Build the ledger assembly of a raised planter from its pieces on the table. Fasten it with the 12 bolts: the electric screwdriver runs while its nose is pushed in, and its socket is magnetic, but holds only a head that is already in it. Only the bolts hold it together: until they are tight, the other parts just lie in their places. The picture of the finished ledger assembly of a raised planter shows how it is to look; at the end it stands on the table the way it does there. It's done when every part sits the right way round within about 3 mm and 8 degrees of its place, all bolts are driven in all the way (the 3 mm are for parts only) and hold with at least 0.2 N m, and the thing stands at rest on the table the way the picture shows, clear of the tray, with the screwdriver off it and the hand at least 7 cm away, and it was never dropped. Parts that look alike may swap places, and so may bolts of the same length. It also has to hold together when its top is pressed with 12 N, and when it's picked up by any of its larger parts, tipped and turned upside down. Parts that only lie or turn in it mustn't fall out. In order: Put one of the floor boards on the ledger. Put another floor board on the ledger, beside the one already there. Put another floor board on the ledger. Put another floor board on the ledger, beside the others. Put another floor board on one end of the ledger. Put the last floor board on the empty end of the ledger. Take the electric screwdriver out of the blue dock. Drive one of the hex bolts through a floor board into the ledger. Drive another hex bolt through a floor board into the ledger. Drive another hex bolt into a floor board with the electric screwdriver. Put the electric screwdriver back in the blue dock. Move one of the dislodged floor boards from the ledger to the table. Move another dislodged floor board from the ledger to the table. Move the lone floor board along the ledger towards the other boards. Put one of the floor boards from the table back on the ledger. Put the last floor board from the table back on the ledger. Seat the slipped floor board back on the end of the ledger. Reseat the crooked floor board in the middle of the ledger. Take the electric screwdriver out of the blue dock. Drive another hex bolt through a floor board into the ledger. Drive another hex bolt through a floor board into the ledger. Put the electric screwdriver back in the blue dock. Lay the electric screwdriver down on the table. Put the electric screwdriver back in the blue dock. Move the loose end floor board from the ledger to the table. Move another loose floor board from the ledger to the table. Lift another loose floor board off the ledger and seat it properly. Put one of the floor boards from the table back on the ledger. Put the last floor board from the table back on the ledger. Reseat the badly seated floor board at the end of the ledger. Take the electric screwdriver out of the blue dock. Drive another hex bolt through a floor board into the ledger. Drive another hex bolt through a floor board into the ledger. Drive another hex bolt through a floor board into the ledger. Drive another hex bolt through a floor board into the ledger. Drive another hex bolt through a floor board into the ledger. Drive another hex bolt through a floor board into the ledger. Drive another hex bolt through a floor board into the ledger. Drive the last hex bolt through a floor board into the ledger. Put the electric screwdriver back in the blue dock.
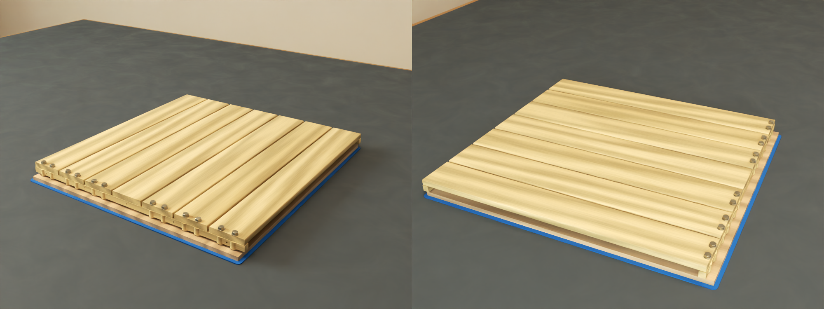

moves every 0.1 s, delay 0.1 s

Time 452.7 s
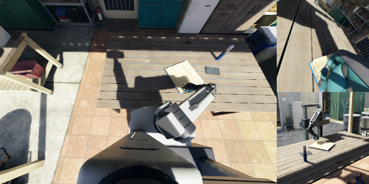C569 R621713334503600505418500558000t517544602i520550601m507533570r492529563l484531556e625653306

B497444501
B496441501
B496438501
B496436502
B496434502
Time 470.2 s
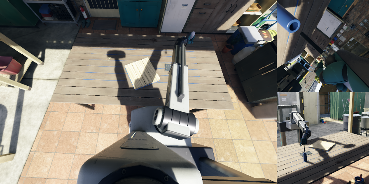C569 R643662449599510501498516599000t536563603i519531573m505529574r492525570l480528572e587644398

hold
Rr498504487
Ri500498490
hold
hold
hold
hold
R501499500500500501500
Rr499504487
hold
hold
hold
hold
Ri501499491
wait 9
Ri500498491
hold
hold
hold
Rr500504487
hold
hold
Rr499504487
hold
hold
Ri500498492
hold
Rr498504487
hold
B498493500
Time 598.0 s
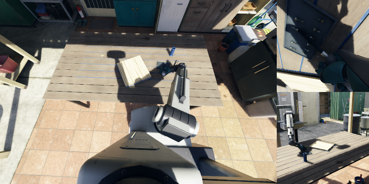C569 R551708397404499528494599484000t534565602i518532574m505529574r492526568l480527570e590669363

R502500504
R501499505l502499481
R500499506
R501500507
R502500508t499502499
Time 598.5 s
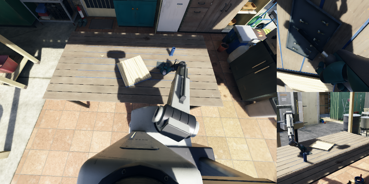C569 R552708399404499527495599484000t534565602i518532574m505529574r492526568l480527570e591669367

R502500506
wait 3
Rt499501499
hold
hold
Rl503500481
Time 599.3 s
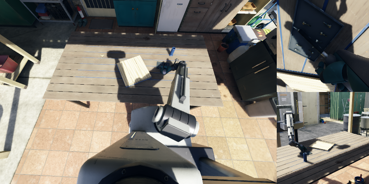C569 R552708400404499527494598484000t535565602i518532574m505529574r491526568l480527570e591669368

hold
hold
hold
Rt499502500
Rr500503485
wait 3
Rt498502498
hold
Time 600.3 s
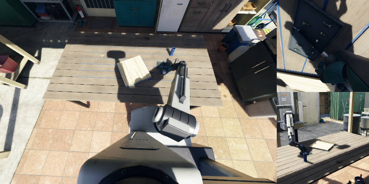C569 R552708400404499527494598484000t534565602i518532574m505529574r492526568l480527570e591669367

Rt498503498l502500481
hold
R500500501
R498500502500501500500
R496500505500504500500
R497500507500504500500
R499500506t499502499
R501500505t500501500
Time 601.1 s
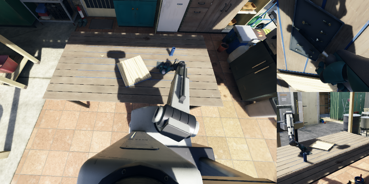C569 R551707402405499532493598484000t534566602i518532574m505529574r492526568l480527570e590669366

R501500503t499500500
Rt499500500
R501500502t499500500
Rl503500481
hold
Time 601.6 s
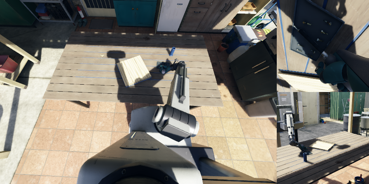C569 R551707402405499532493598484000t535564602i518532574m505529574r492526568l480527570e590669367

hold
Rr499502485
hold
hold
hold
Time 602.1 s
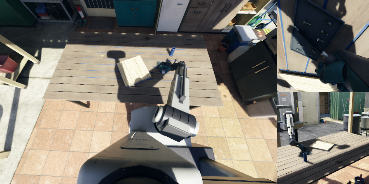C569 R551707402405499532493599484000t535564602i518532574m505529574r491526568l480527570e590669367

Rt499502499
hold
hold
hold
Rt499502499r500503485
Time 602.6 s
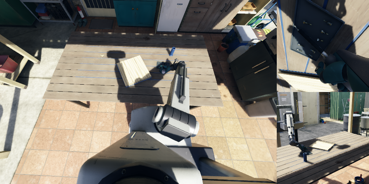C569 R551707402405499532493599484000t535565602i518532574m505529574r491526568l480527570e590669367

Rl502499481
hold
hold
hold
Rt498502498
hold
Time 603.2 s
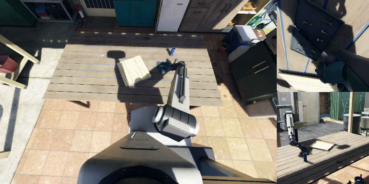C569 R551707402405499532493599484000t535565602i518532574m505529574r492526568l480527570e590669367

Rt498503498
Rl503500480
hold
Rt499502500
hold
R500501500
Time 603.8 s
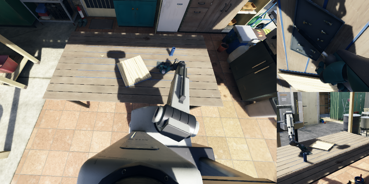C569 R551707402405499532493599484000t535565602i518532574m505529574r492526568l480527570e590669367

R497501502499503500500r500502485
R493501507499508500500
R490500510500512500500
R490500512500513500500
R493501511500510500500
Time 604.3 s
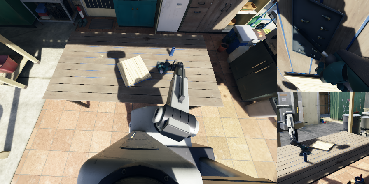C569 R547707406412499547491598485000t535565602i518532574m505529574r492526568l480527570e584669363

R498500507t498502498
R500500503
hold
hold
Rr499502485
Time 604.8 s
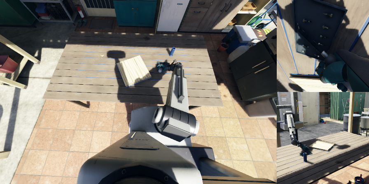C569 R547708408414498550490599486000t534566601i518532574m505529574r492526568l480527570e582669363

hold
hold
R500499501499501500500t498502500
hold
hold
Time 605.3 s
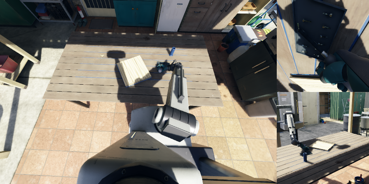C569 R546707408414498551490598486000t534566601i518532574m505529574r492526568l480527570e582669362

hold
Rt499502499
hold
hold
Rt499502498
Rl502500481
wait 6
Rt498502500
hold
hold
hold
Rl503500480
hold
hold
Rt499502498
hold
hold
hold
hold
hold
R500500500l502499481
R500499499
R499497498
R499493498
R500490498500499499500
R503487496500497499500
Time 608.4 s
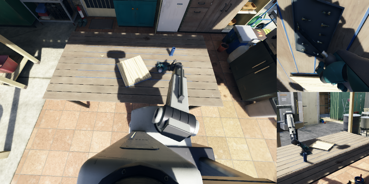C569 R546705407414499551490598486000t534566601i518532574m505529574r492526568l480527570e582667361

R508487491500495500500
R513489484499493501500
R518493479499490501500t498501500l503500481
R523495475500488500500
R526497473500488500500
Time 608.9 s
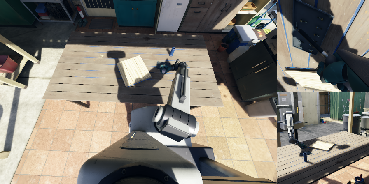C569 R554700397407498537492598484000t534565602i518532574m505529574r492526568l480527570e591663359

R525500473500488500500
R523503475500488500500
R519506478500489500500
R514509482499491500500t499502499
R509511489499493500500
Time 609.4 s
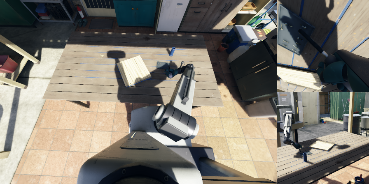C569 R565702383402497519494598483000t534565602i518532574m505529574r492526568l480527570e602665356

R506509495l502499481
R503505498500498500500
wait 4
Rr500503485
hold
Rl503500481
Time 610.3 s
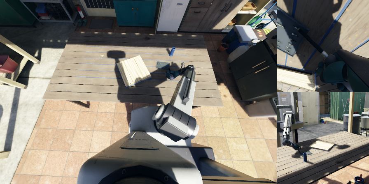C569 R566705381401497515494598483000t535565602i518532574m505529574r492526568l480527570e604668356

hold
hold
hold
Rt499502499
Rr499502485
hold
hold
hold
Rt499502499l502499481
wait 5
Rt500502499
hold
hold
R498501501500500499500
R496502501500501498500t499502498l503500481
R495502501499501498500
R495502501499501498500
R497502501
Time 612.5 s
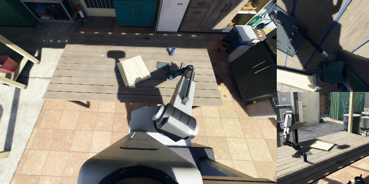C569 R564706381401498516495598482000t535566601i518532574m505529574r492526568l480527570e602668356

Rt499501500
R500501500
R499502501
hold
R499501501l502499481
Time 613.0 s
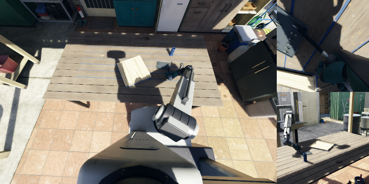C569 R564707381401499517496598482000t535566601i518532574m505529574r492526568l480527570e601668356

hold
R499501500
Rt499501500
R500501500l502500481
R500501501
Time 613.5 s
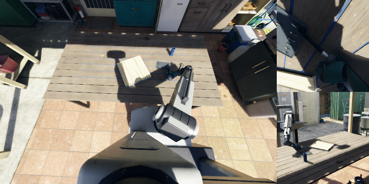C569 R563707381401499517496598482000t535565602i518532574m505529574r492526568l480527570e601669355

R500501501
R500501501
R500501500
R500501500l503500481
R500500501500500500500
hold
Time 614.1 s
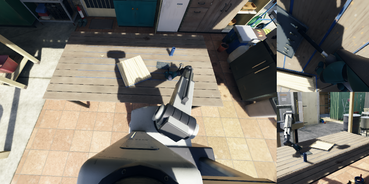C569 R563708381401499516496599483000t535565602i518532574m505529574r492526568l480527570e601669355

hold
hold
hold
Rt498502499
Rl502499481
hold
Rt499502498
hold
hold
Rt499502499
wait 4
R501500501l503500481
R501500503t499502500
R501499504499501500500
R500499504
R501500506t499502499
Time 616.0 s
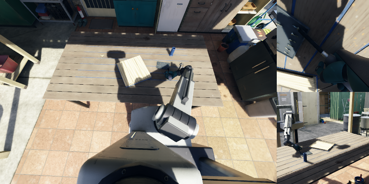C569 R563708383402499517496598483000t535565602i518532574m505529574r492526568l480527570e601669356

R501500509
R502500510
R501500509t499502498l502499481
R501500509
R501500510
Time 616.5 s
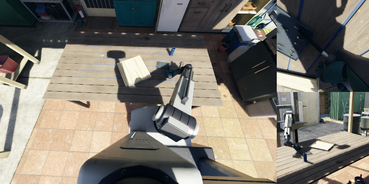C569 R564708387402499517496598483000t535565602i518532574m505529574r492526568l480527570e602669361

R501500510
R501500509
R501500509
R500499510
R500499510r500502486
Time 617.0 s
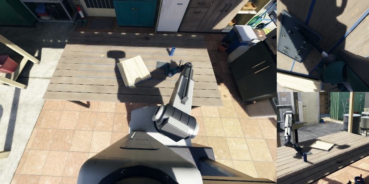C569 R564708392402499517496598483000t535566601i518532574m505529574r492526568l480527570e603670365

R501500510
R502500509l503500481
R502499509
R501499506t499501500
hold
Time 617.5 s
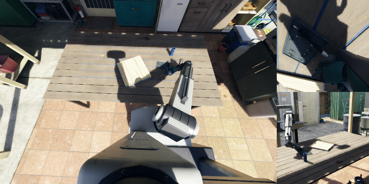C569 R565707397402499517496598483000t535566601i518532574m505529574r492526568l481527570e604670370

hold
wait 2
R501500501
hold
Rl502499481
hold
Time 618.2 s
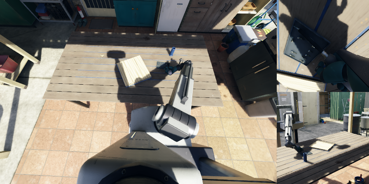C569 R565707397402499517496598483000t535565602i518532574m505529574r492526568l480527570e604670370

Rr499502486
hold
hold
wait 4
Rl502500481
R500499500499499499500t499502499
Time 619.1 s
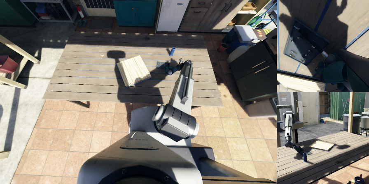C569 R565707397402499517496598483000t535565602i518532574m505529574r492526568l480527570e604670370

R501498500
R501499501499499500500t499501499
R500500502t499500500
R500500503l503500481
hold
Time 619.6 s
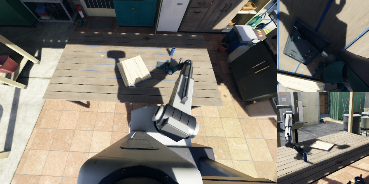C569 R565707397401499516496598482000t535565602i518532574m505529574r492526568l480527570e604670371

R500502502
hold
R500502501l502500481
R501502501500500501500t498502499
R501500502500501504500
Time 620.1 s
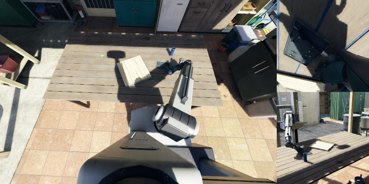C569 R565708397401498517495598483000t535564602i518532574m505529574r491526568l480527570e604670371

R501499502500501504500
R501502501499498496500
R500504500498496491500
R500502501499498496500t498502499
R500499502499501503500t498503499
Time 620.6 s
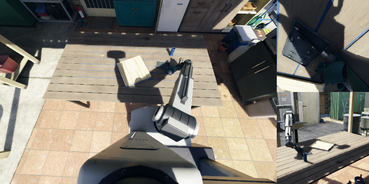C569 R565708397401502515499598482000t535565602i518532574m505529574r491526568l480527570e603669371

hold
hold
Rr500502485
Rt499503498
hold
Rl503500480
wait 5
Rt498503498r500502486
hold
hold
hold
hold
Rl502499480
hold
hold
R498501503500502500500
R496500504500504500500
